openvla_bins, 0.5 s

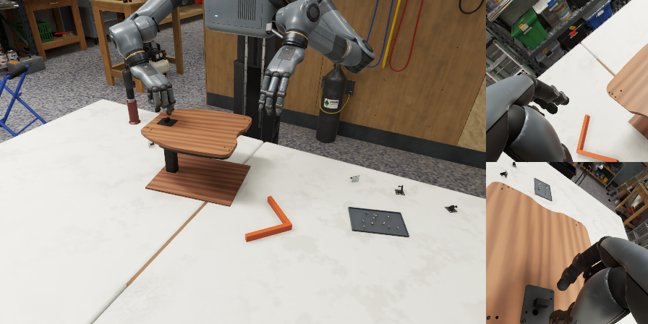R -239 -156 1007, -1 84 54, 77 35 -54, 13, tips 17 25 124, 25 66 125, 6 44 75, -13 40 66. L 84 -162 891, -3 84 54, 46 -47 75, 96, tips 17 13 122, 29 -106 123, 6 -107 125, -18 -107 121. Base. Camera 1406, 2 -84 -54

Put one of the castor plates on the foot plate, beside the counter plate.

124 124 126 128 130 129 35 128 128 128 128 128 128 128 128 128 128 128 128 128 128 128 128 128 128 255 128 128 128 128 128 128 128 128 128 128 128 128 128 128 128
